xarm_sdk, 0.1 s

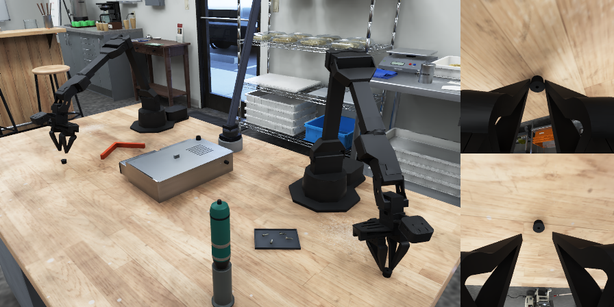R 525 -374 56, 25 5 -97, -19 98 0, 40. L 266 757 22, 16 22 -96, -83 56 -1, 19. Camera 943 953 587, -64 -65 -41, -71 71 -2
right.set_servo_cartesian([525.4, -373.8, 55.8, 179.7, 14.9, -169.0])
right.set_gripper_position(511)
left.set_servo_cartesian([265.6, 757.4, 21.9, -179.4, 15.7, -123.7])
left.set_gripper_position(242)

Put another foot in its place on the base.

right.set_servo_cartesian([525.9, -370.7, 56.0, 178.9, 15.1, -169.2])
right.set_gripper_position(513)
left.set_servo_cartesian([264.8, 756.1, 23.3, -179.4, 15.5, -123.7])
left.set_gripper_position(206)
